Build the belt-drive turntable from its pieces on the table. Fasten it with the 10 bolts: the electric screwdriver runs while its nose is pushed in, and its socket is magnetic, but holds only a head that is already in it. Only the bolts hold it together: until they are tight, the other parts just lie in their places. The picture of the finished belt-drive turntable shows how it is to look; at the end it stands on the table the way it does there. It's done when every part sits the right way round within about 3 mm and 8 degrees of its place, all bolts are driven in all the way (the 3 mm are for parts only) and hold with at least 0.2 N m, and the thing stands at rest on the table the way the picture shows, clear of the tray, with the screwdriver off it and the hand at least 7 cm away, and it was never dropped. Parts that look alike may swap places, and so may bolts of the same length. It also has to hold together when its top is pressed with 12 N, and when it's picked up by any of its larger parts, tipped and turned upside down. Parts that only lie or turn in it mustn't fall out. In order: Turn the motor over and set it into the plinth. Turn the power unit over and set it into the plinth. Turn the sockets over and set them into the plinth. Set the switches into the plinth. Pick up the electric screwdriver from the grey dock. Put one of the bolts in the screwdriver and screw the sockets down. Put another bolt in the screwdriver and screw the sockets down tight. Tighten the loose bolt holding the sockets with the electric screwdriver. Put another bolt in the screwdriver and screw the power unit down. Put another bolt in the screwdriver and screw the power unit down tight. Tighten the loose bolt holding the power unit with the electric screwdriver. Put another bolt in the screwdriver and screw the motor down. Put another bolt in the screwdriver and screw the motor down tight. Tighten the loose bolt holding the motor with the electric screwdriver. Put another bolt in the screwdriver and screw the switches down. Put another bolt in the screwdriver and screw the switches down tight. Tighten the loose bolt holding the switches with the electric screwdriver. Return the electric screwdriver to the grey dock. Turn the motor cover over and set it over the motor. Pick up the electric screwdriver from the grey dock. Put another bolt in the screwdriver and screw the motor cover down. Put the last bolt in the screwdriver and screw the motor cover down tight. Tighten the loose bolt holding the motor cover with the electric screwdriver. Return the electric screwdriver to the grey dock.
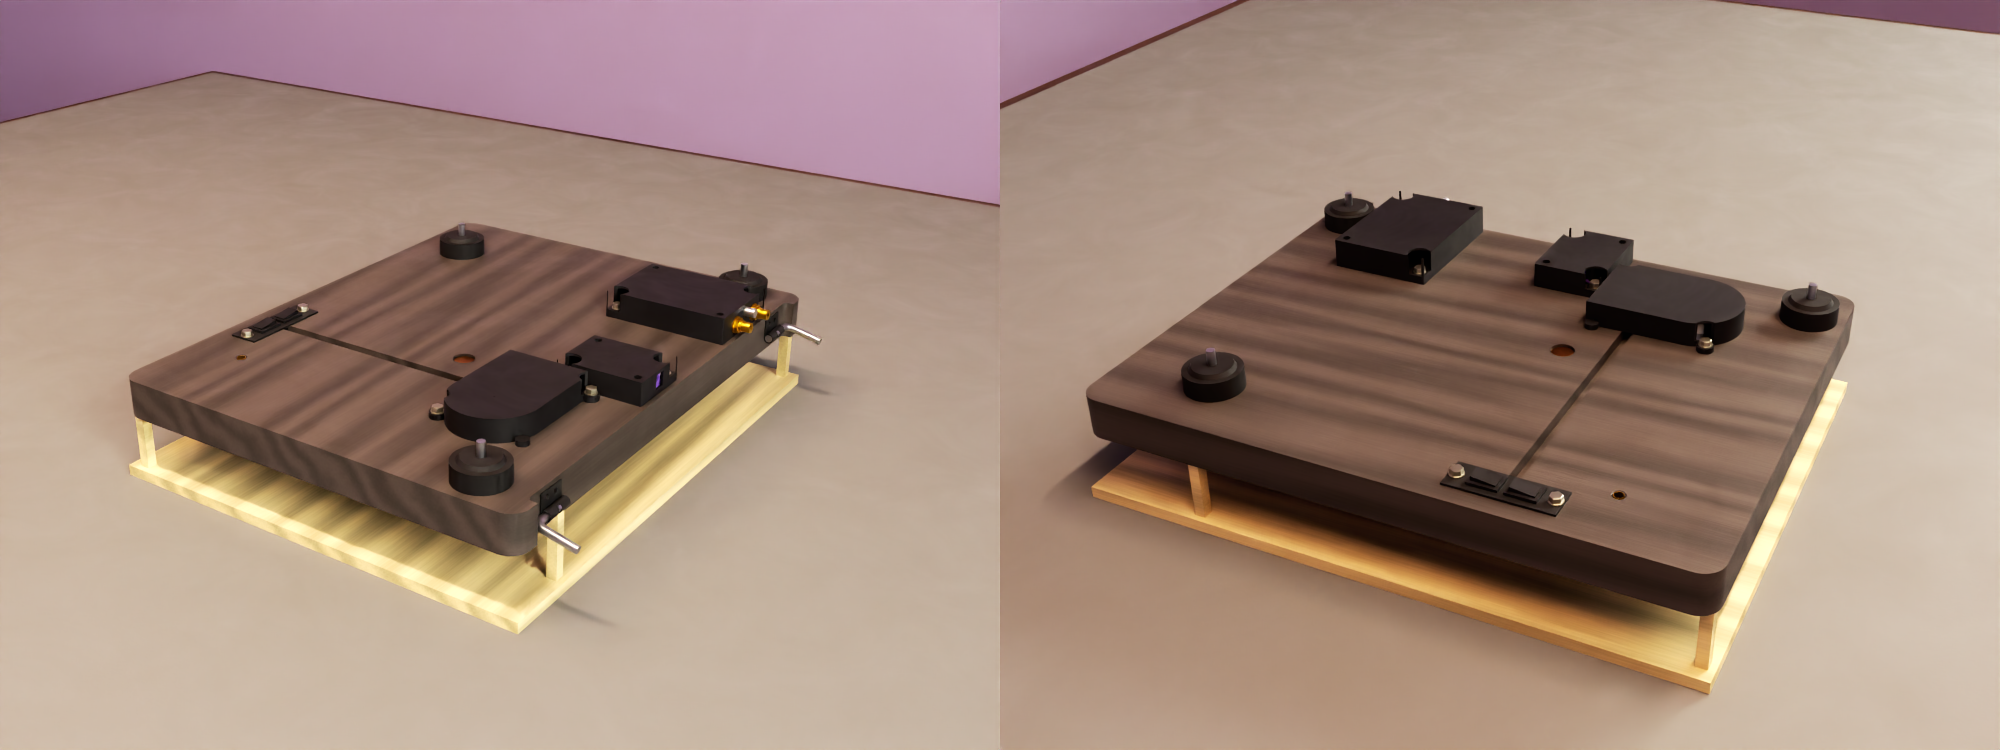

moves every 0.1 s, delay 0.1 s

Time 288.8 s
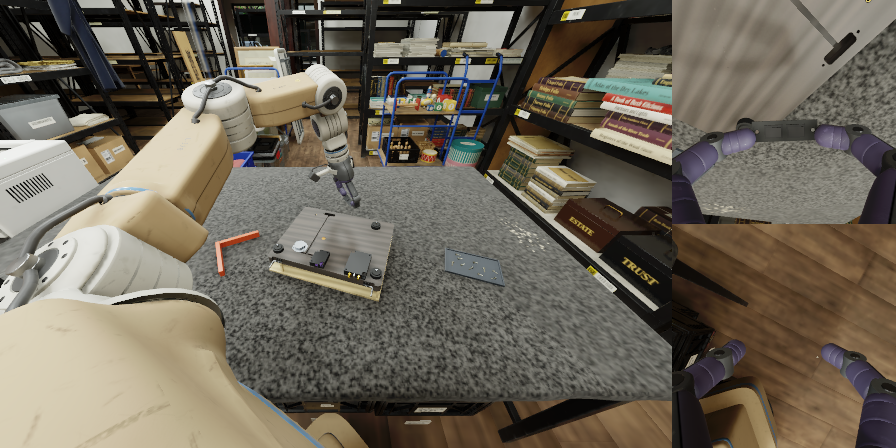C539 R661599226531595510541496409065t500459646i500540647e614522170 L509594392524597509459502591045t500532630i500470630e450526350 E545539

L497500500504510502500e501494498
L496500501505513503500
L495500501505516503500e501492498
L495501501505516503500
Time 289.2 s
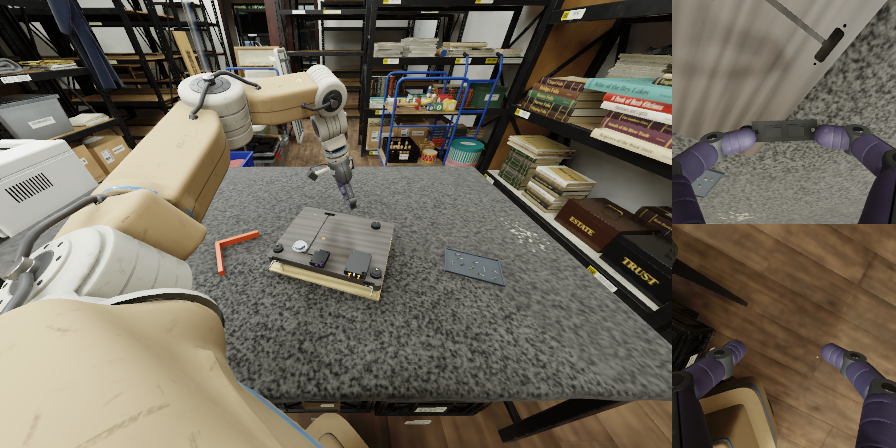C539 R661599226531595510541496409065t500459646i500540647e614522170 L508594392522597511472496596045t500532630i500470630e450523349 E545539

L496501501506516503500
L496501502506517503500
L495500502505517503500
L495500502505517504500
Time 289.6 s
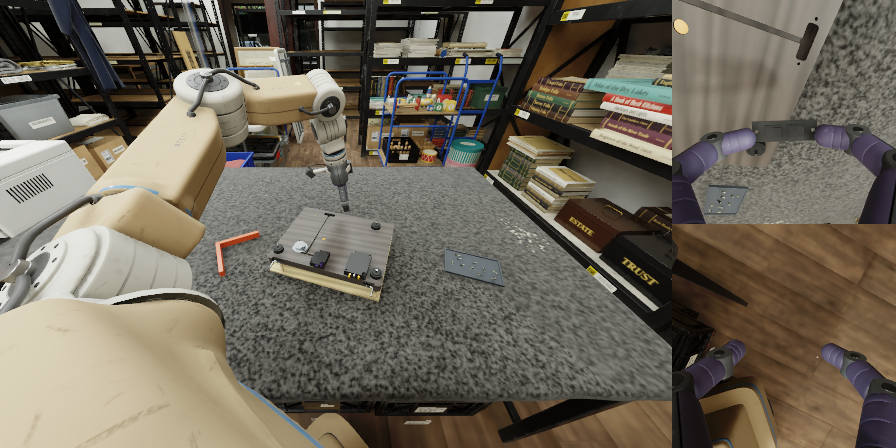C539 R661599226531595510541496409065t500459646i500540647e614523170 L507596393520597513497487599045t500532630i500470630e448522349 E545539

L496501501505517504500
L496501501505517504500
L495500502505516504500
L495500502505517504500
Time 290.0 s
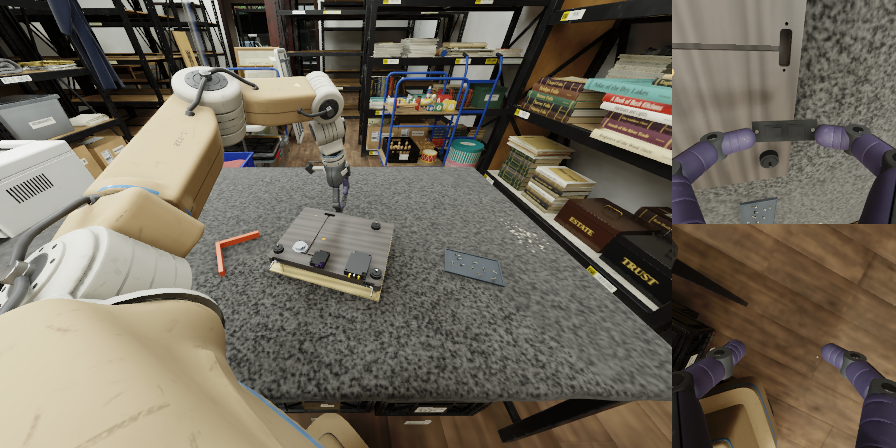C539 R661599226531595510541496409065t500459646i500540647e614523170 L505597394518597515524480595045t500532630i500470630e448522349 E545539

L496500501505517504500
L495500501505516504500
L495501502505517504500
L495500502504517504500
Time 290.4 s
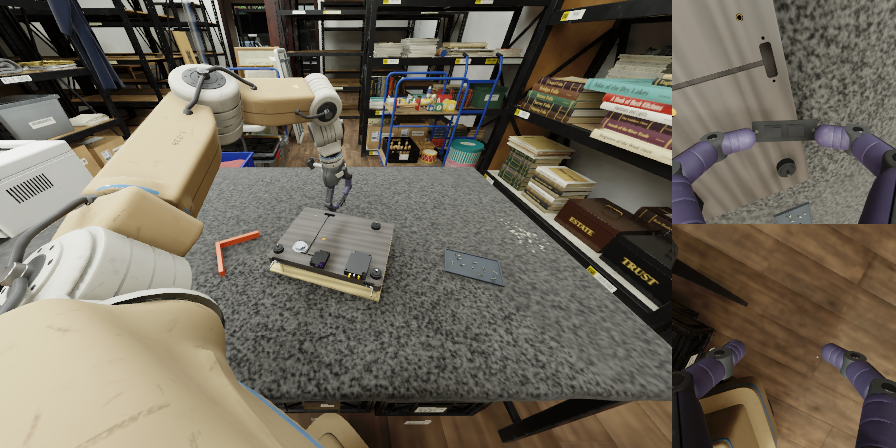C539 R661599226531595510541496409065t500459646i500540647e614523170 L503598395517597518549476584045t500532630i500470630e447521349 E545539

L495500502504517504500
L496500501505516504500
L495500501505516505500e501505501
L495500502504517505500
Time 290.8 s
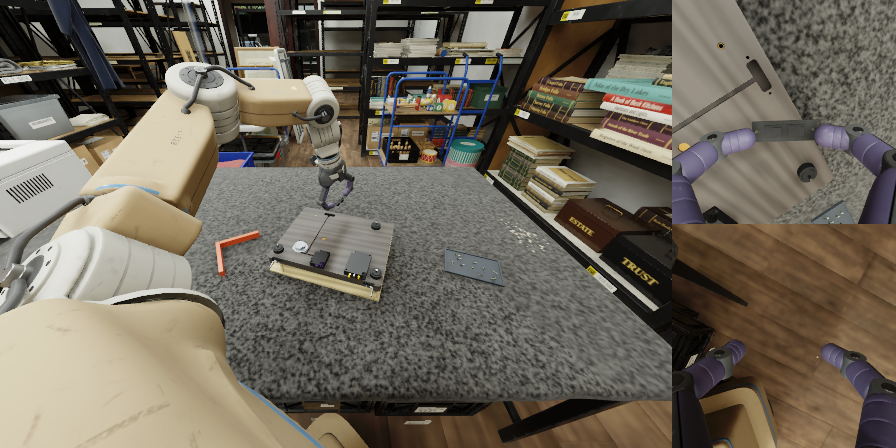C539 R661599226531595510541496409065t500459646i500540647e614523170 L501599396516597521570474567045t500532630i500470630e446521349 E545539

L495501502504516505500
L495500501504517505500
L495500501504517505500
L495500502504517505500
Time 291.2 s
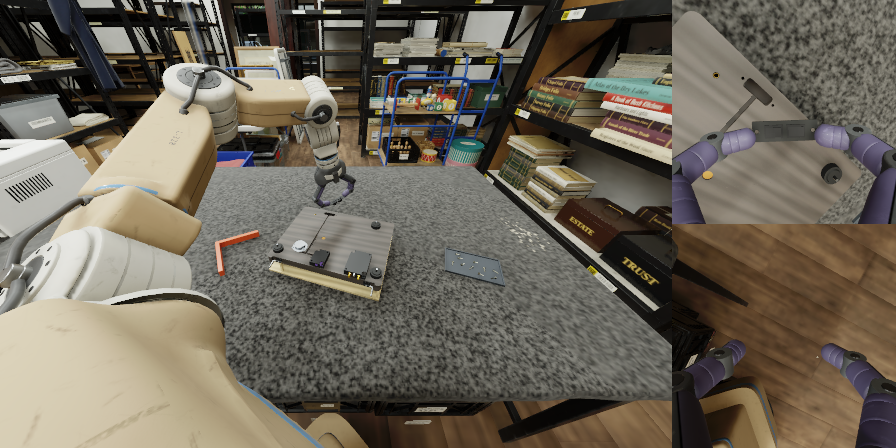C539 R661598226531595510541496409065t500459646i500540647e614522170 L499599397514596523586477545045t500532630i500470630e445521349 E545539

L496500502504516505500
L495500501504516505500e501505502
L495500501503516505500
L494501501503517505500
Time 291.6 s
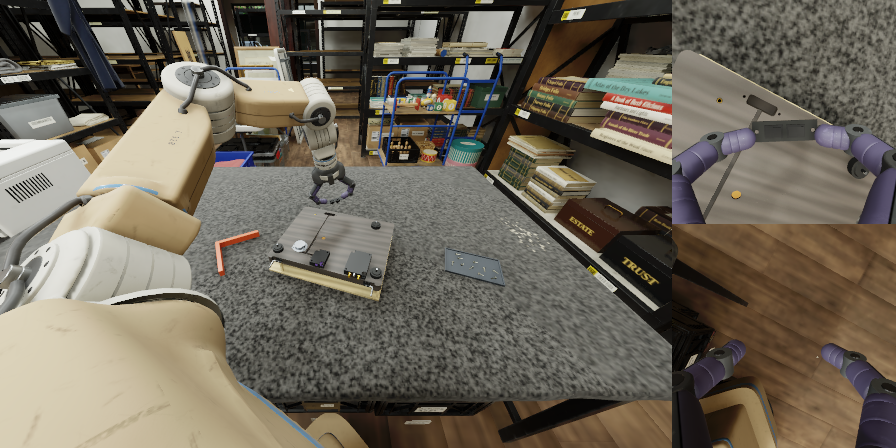C539 R661599226531595510541496409065t500459646i500540647e614522170 L497599398513596526596482519045t500532630i500470630e444521349 E545539

L496500501504517505500
L495500501504516506500
L495500502503516506500e502504502
L496502501503516505500
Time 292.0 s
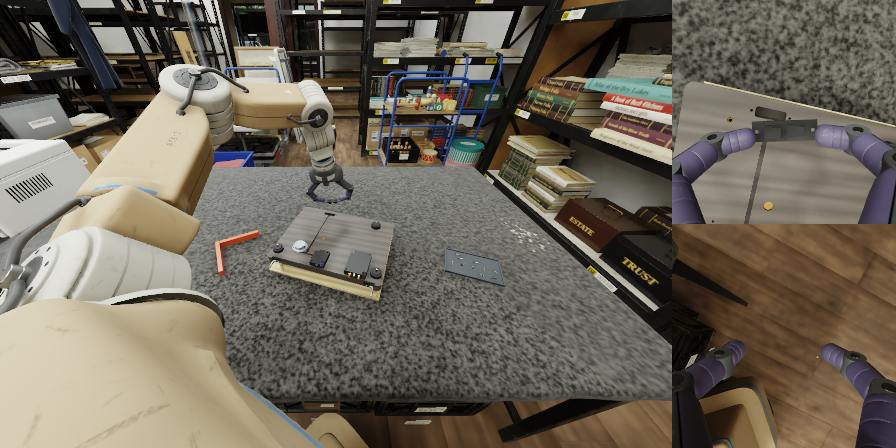C539 R661599226531595510541496409065t500459646i500540647e614522170 L495600399512596527599489496045t500532630i500470630e443521349 E545539

L495505501503514504500
L496509500502511504500
L498513499501506502500
L499514499e502513503
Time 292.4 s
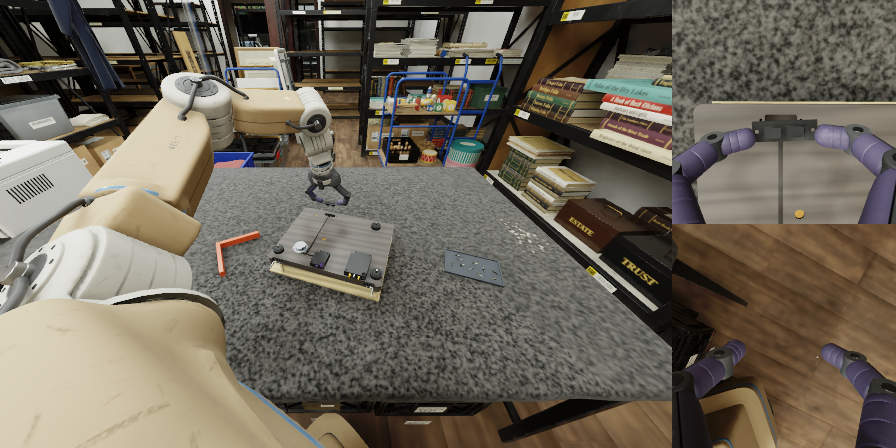C539 R661600226531595510541496409065t500459646i500540647e614523170 L493604400510595529596498472045t500532630i500470630e443524350 E545539

L499512499
L499507499
hold
L499500499
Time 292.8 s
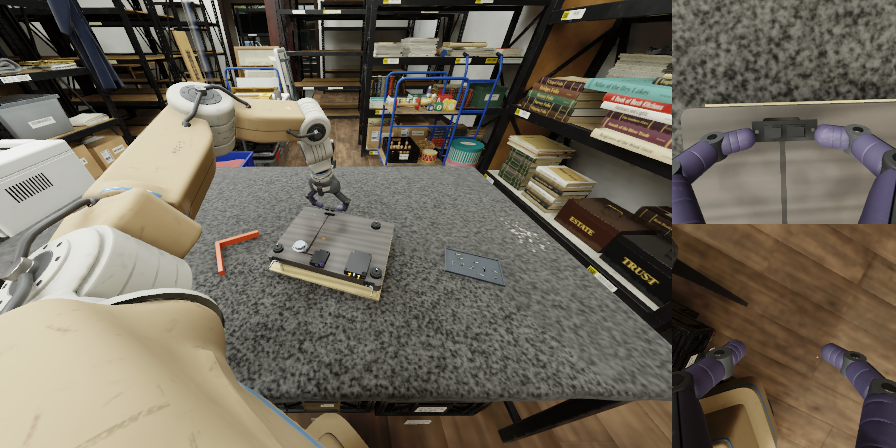C539 R661598226531594510541496409065t500459646i500540647e614522170 L493609400511595529596498471045t500532630i500470630e442527350 E545539

hold
hold
hold
L499498499500501500500
hold
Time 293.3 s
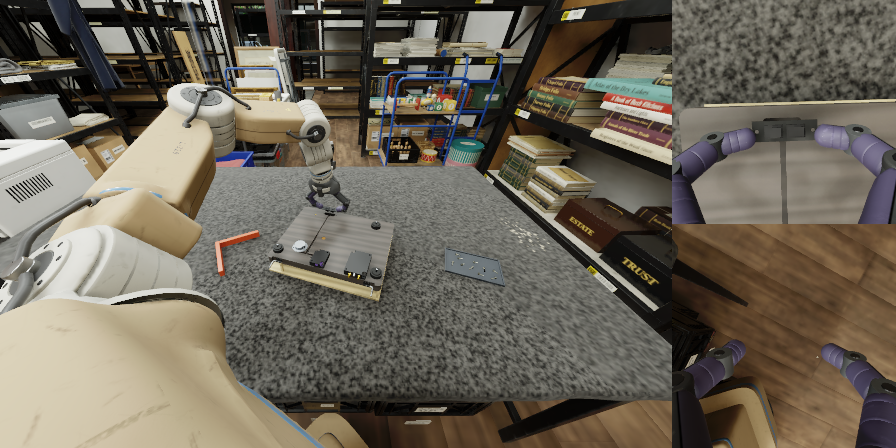C539 R661599226531595510541496409065t500459646i500540647e614522170 L493609400511595529596498471045t500532630i500470630e442527350 E545539

hold
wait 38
L499501499
L499504500
L498506500
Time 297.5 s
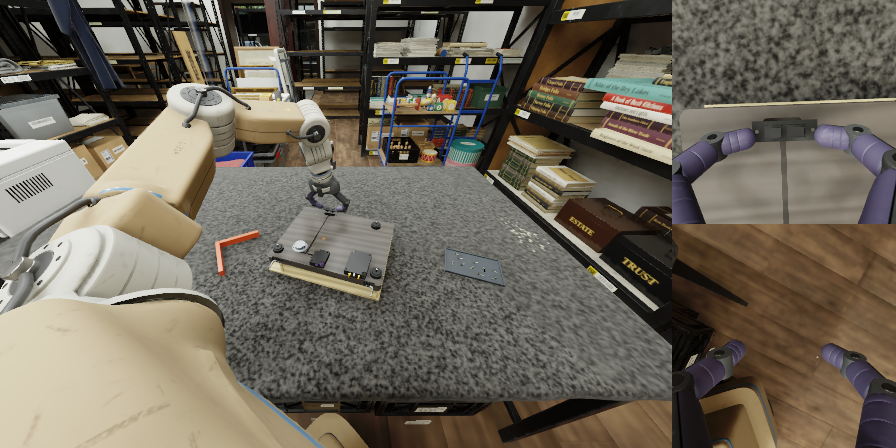C539 R661599226531595510541496409065t500459646i500540647e614522170 L493610400511595529595498470045t500532630i500470630e442527350 E545539

L499507500
L499505499
hold
hold
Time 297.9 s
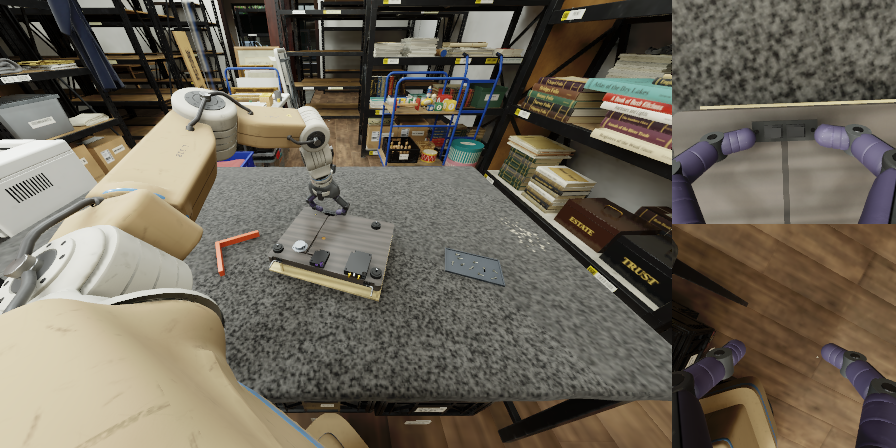C539 R661599226531595510541496409065t500459646i500540647e614522170 L493613401511595529595498470045t500532630i500470630e442529351 E545539

hold
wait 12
L499500499
L499501499
L499501499
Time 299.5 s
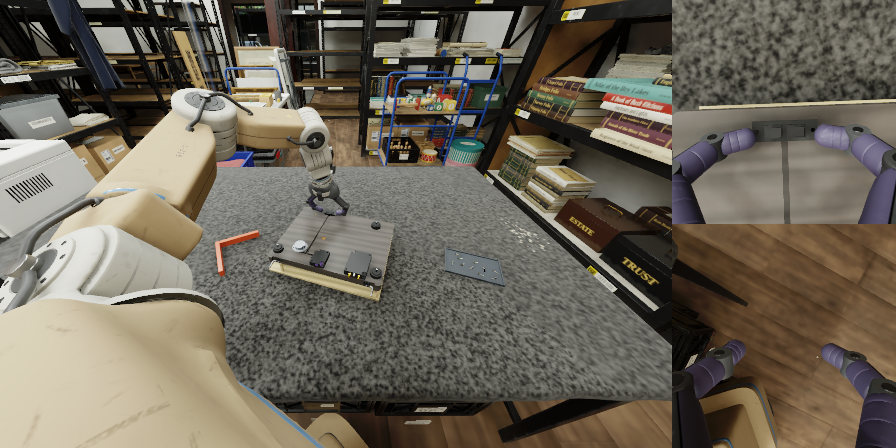C539 R661599226531595510541496409065t500459646i500540647e614522170 L493613401511595529595498470045t500532630i500470630e442529351 E545539

L499501499
L499502499
hold
L499500499
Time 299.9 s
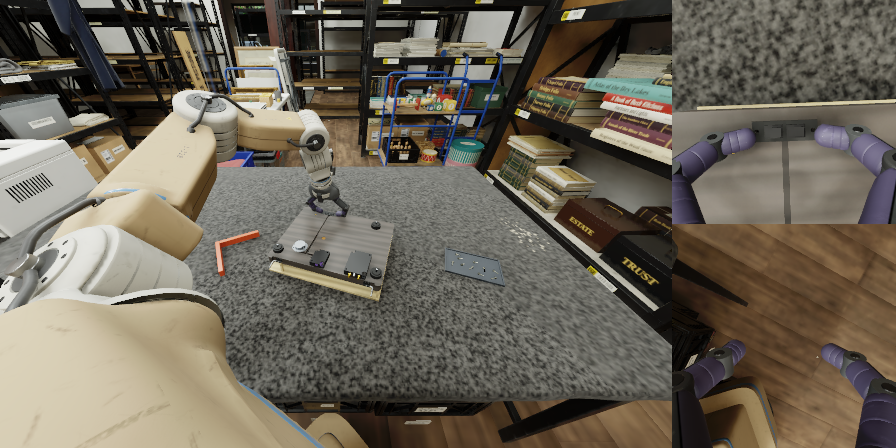C539 R661599226531595510541496409065t500459646i500540647e614522170 L493614401511595529595498470045t500532630i500470630e442530351 E545539

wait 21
Lt500497499
Lt500498499i500502499
Lt500499500i500501500
Lt500502503i500498500
hold
hold
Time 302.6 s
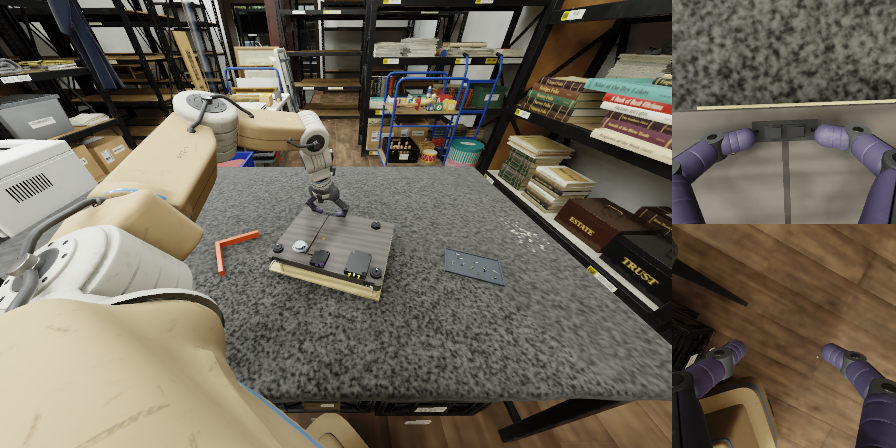C539 R661599226531595510541496409065t500459646i500540647e614522170 L493614401511595529595498470045t500532631i500470630e442530351 E545539

Lt500501501
hold
Lt500502500
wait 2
L500498499t500502501
L500492499
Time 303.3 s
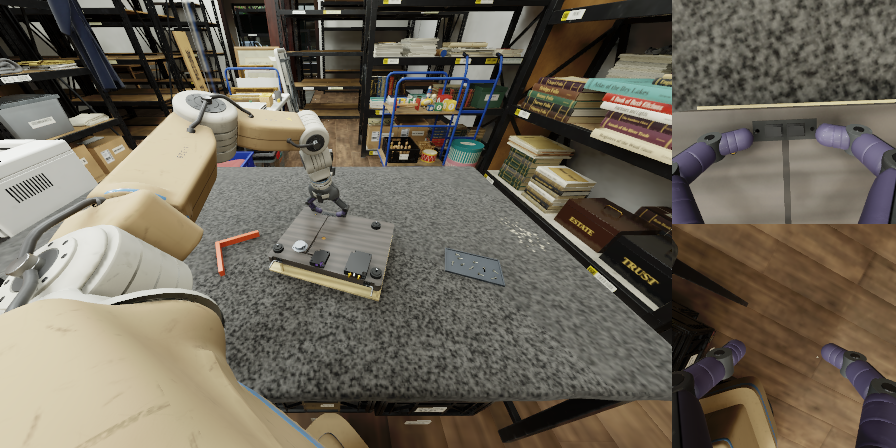C539 R661599226531595510541496409065t500459646i500540647e614522170 L493614401511595529595498470048t500533632i500469630e442530351 E545539

L499483499t500501500
L499474499t500499499i500498502
L499470499
L499479499
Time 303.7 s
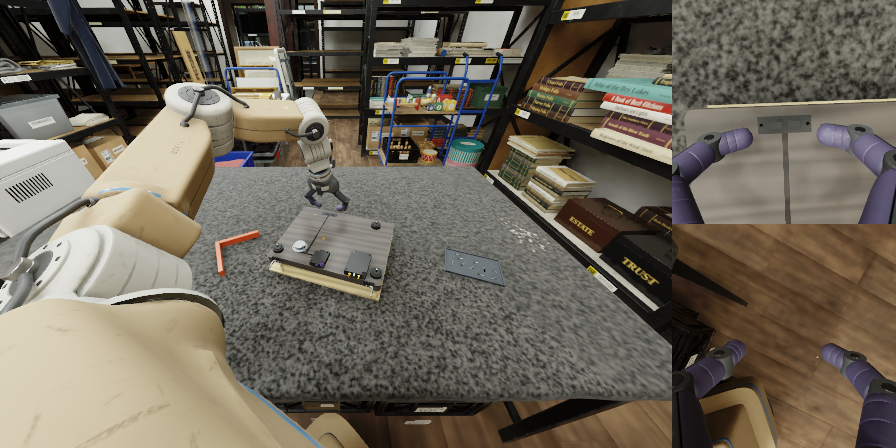C539 R661599226531595510541496409065t500459646i500540647e614522170 L492608401511595529595498470049t500534632i500468630e441527350 E545539

Lt500501500i500500501
Li500500501
hold
hold
hold
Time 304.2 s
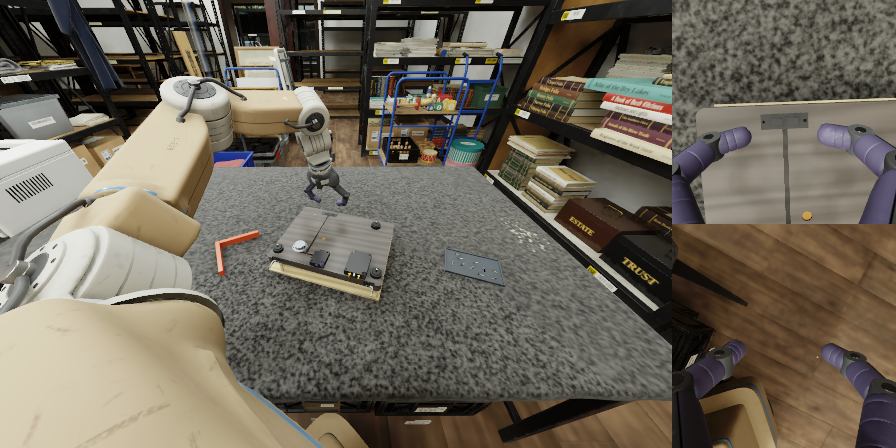C539 R661599226531595510541496409065t500459646i500540647e614522170 L492603401511595529595498470051t500534632i500467633e441525350 E545539

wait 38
Lt500501503i500498502
Lt500509509i500490509
Lt500523514i500475514
Lt500530511i500469511
Lt500526505i500473504
Lt500517500i500484500
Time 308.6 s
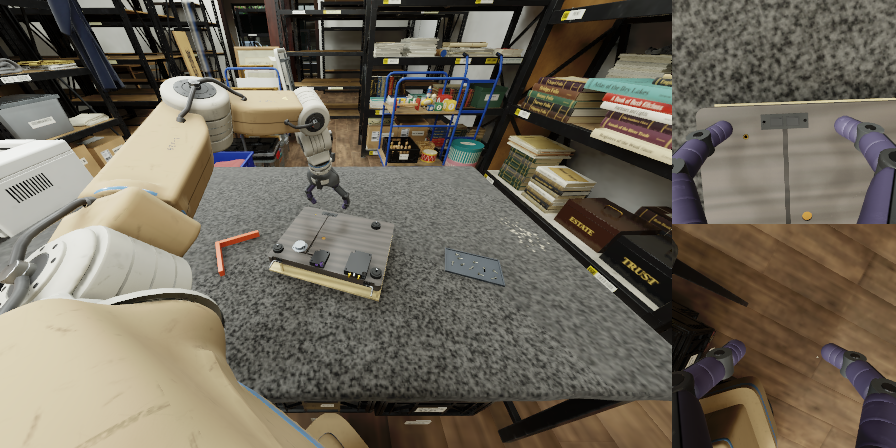C539 R661599226531595510541496409065t500459646i500540647e614522170 L492603401511595529595498470099t500557646i500442646e442525350 E545539

hold
hold
Lt500501500
hold
